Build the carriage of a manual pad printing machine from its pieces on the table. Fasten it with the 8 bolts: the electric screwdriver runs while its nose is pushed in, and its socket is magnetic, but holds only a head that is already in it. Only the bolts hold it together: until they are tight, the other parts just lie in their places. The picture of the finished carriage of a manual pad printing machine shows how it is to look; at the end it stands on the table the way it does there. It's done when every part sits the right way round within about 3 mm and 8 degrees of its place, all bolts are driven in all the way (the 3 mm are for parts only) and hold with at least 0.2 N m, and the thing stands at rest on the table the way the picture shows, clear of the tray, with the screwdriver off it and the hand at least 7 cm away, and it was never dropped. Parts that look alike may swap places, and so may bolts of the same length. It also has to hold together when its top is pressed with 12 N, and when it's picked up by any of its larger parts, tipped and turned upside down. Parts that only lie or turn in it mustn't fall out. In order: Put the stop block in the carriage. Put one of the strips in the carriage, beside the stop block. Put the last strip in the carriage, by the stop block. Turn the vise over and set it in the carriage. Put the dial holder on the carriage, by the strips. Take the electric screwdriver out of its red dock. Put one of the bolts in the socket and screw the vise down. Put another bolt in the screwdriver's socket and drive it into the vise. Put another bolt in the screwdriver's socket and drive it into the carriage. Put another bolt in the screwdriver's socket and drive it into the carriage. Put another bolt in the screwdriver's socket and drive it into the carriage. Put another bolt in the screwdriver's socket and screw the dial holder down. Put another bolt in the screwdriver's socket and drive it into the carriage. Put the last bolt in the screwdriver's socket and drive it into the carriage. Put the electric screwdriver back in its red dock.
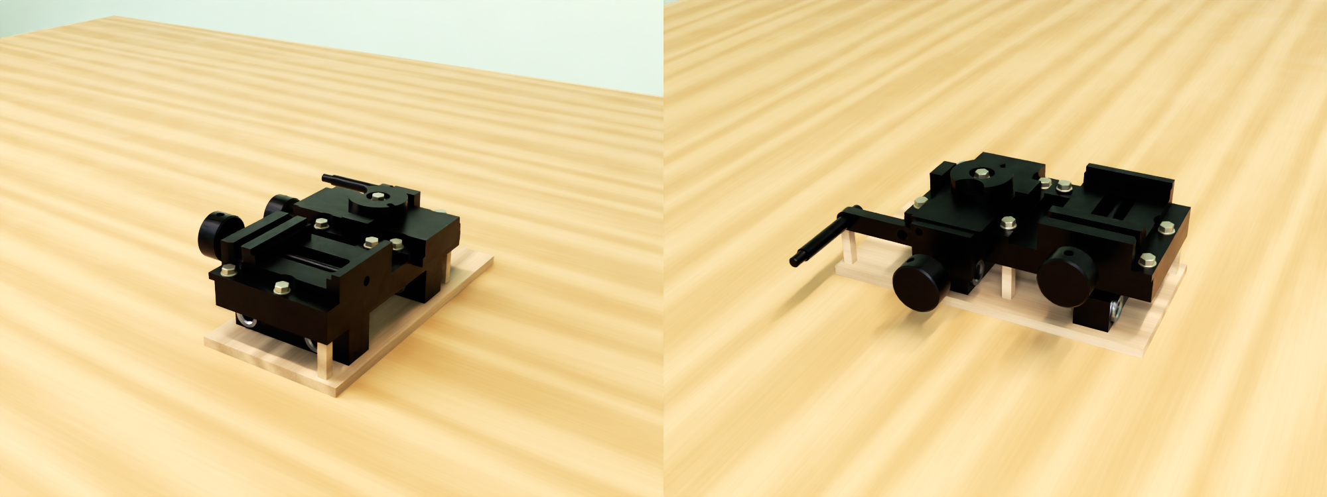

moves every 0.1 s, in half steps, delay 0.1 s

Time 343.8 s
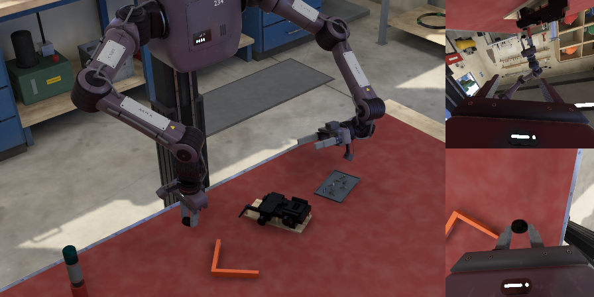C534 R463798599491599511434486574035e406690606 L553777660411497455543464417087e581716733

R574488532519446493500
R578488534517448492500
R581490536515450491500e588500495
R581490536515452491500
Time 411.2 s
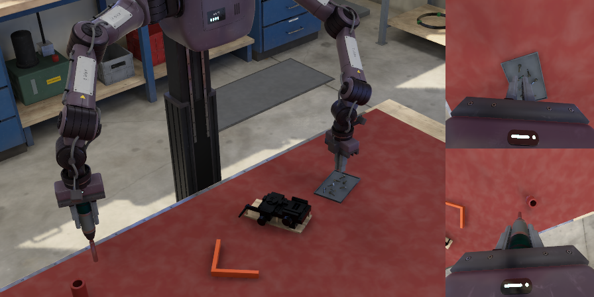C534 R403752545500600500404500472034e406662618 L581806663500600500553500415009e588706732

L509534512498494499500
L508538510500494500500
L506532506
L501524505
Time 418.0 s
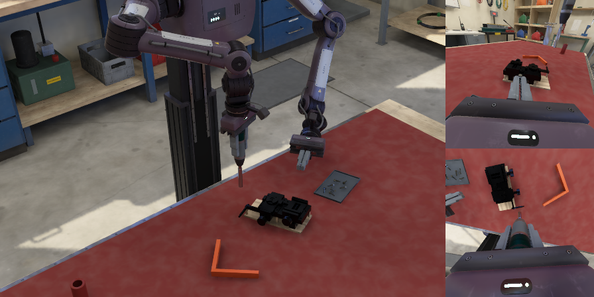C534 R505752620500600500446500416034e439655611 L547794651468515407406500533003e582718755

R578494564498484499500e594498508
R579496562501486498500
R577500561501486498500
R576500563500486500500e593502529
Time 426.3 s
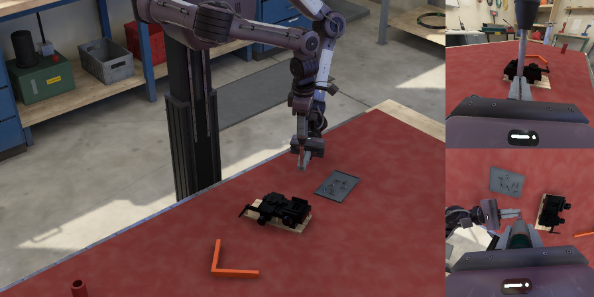C534 R549759651500600500466500406034e486658628 L548794651468516407406500533003e581718755

R495500501500488500500
hold
R493500500500512500500
hold
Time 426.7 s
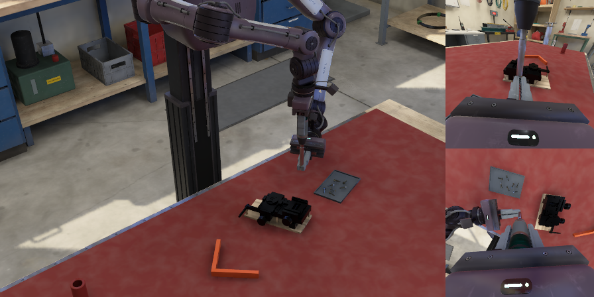C534 R549759651500600500466500406034e485658627 L548794651467516407406500533003e581718755

R496502500500488500500
R498502499500488500500
R499500502500528500500
R498500503500562500500
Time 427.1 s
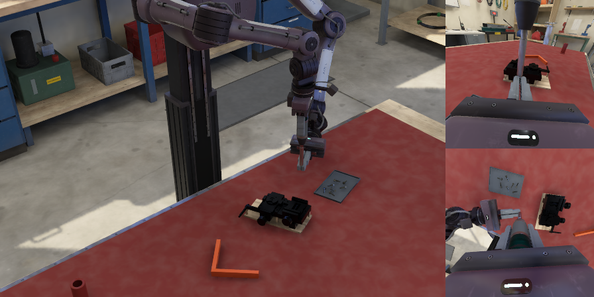C534 R549759651500600500467500406034e485658627 L548794651468516407406500533003e581718755

R496500502500576500500
R497502501500582500500e502508501
R497502501500582500500e505500503
R497500501498582499500e502504501
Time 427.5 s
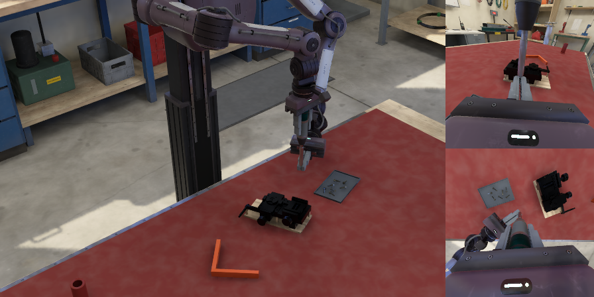C534 R549759651499600500421499439034e485661627 L548794651468516407406500533003e582718755

R497500501498584499500e502502501
R496502500499554497500 Le498502496
R497500501498500499500
R495502501500464500500
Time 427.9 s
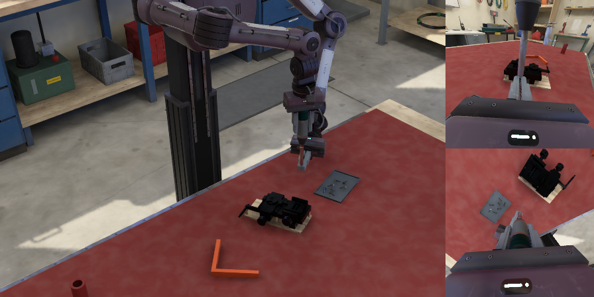C534 R549759651499600499402499480034e485661627 L548794651468516407406500533003e582718755

R497502501501450498500
R497500501501448498500
R497500501498450499500
R496500502498468499500
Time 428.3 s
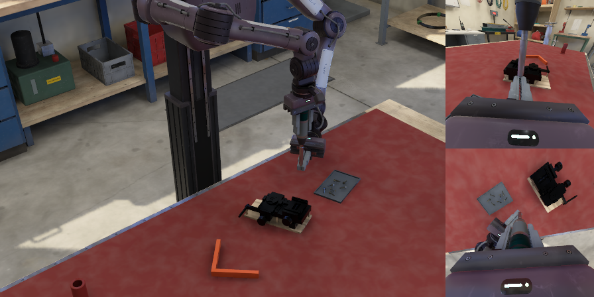C534 R549759651500600500418499443034e486658628 L548794651468516407405500533003e582718755

R496500502500496500500
R497500501500510500500
hold
hold
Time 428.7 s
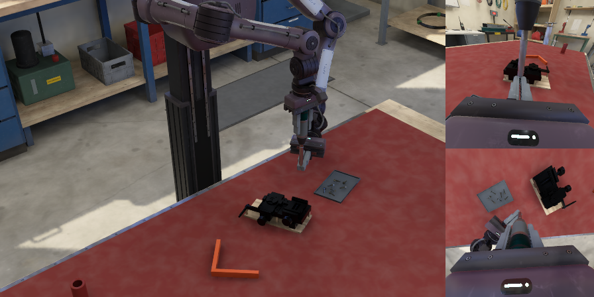C534 R549759651499600499418499443034e486658628 L548794651468516407406500533003e582718755

hold
R496502502
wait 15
R497500501
R497494501
R497490501
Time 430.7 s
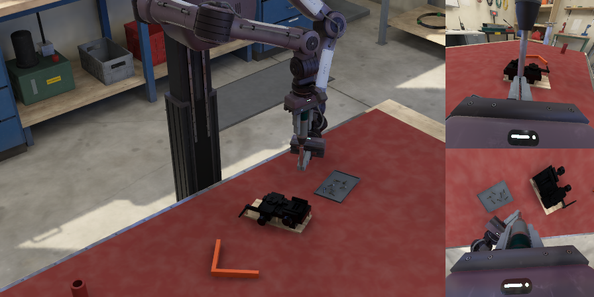C534 R549759651499600499417499444034e486658628 L548794651468515407406500533003e582718755

R497494501
R497500501
R497504501
R497504501
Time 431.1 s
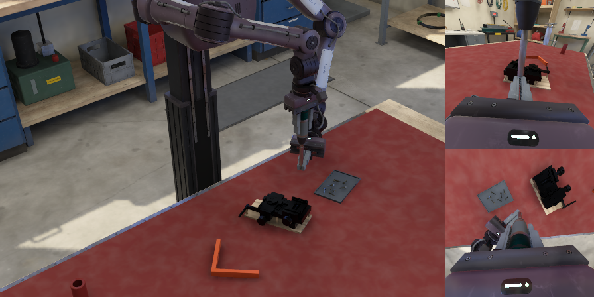C534 R549759651499600500418499443034e486658628 L548794651468515407406500533003e582718755

R498502499500492500500
R498500499498486499500
R497500501499506497500
R497500501499526497500
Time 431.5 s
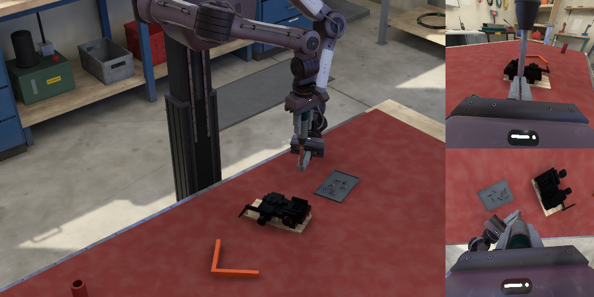C534 R549759651499600500419499442034e486658628 L548794651468516407405500533003e582718755

R496500502498504499500
R496500502498480499500e504490505
R496500502501496498500
R496500500501522498500
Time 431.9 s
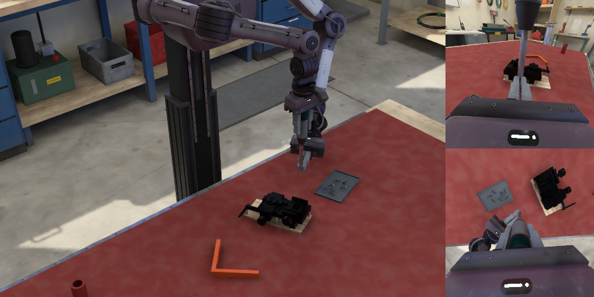C534 R549759651499600499419499442034e486658628 L548794651468516407406500533003e582718755

R496500500500504500500
R495502497500474500500
R496500500500468500500
R498500503498470499500
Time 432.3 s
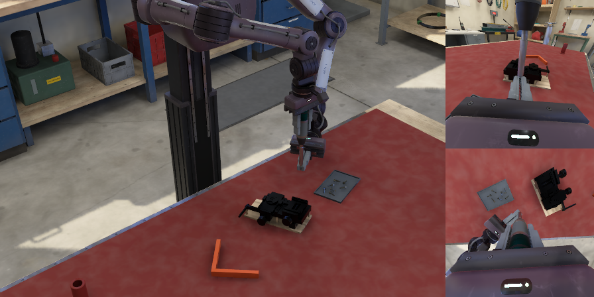C534 R548759651500600500424500435034e486657628 L548794651468516407406500533003e582718755

R498500503498452499500
R498500503500430500500
R497500501500420500500e511476513
R497500501500418500500
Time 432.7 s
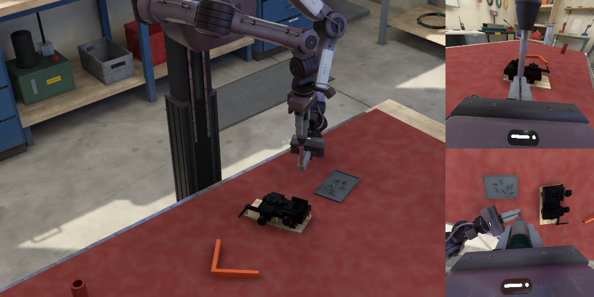C534 R549759652500600500463500407034e487653630 L548794651468516407405500533003e582718755

R497500501501418498500
R499500502499426497500
R499500502498472499500
R497502501500522500500
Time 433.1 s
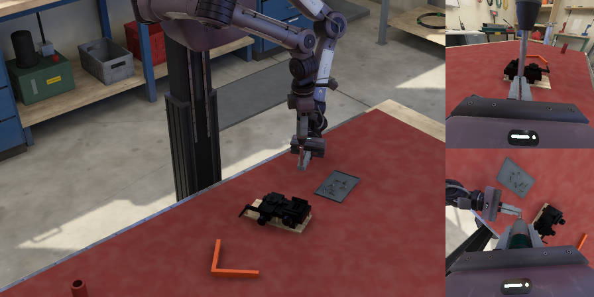C534 R549759652500600500507500400034e488649632 L548794651468516407405500533003e582718755

R497502501501546498500
R498502499501554498500
R498502499501554498500
R497500501499546497500e500512496
